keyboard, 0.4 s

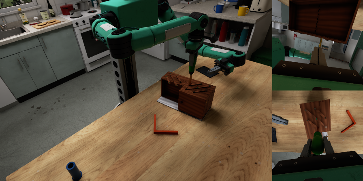R 254 465 802, 0 100 0, -60 0 -80, 34. L 391 592 881, -92 14 -36, 36 0 -93, 2. Base. Camera 1544, -6 61 79, 100 10 0

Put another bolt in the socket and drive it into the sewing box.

R> d2 r46 x34 L> x2
